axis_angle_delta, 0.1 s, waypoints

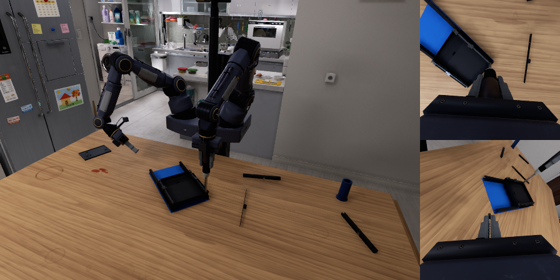R 420 -242 91, -3 81 -59, 68 45 58, 3. L 521 192 183, 0 0 -100, 1 100 0, 32. Base. Camera 1301 503 723, -83 -32 -46, -37 93 3

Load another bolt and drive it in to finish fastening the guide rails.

right position: 1.5 9.4 1.4; rotation: 0.52 0.77 -0.37 33.5; gripper: 0.5
left position: -0.1 0.0 -0.3; rotation: -0.27 0.94 0.21 0.4; gripper: 0.0
base: 0.1 -0.1 0.0
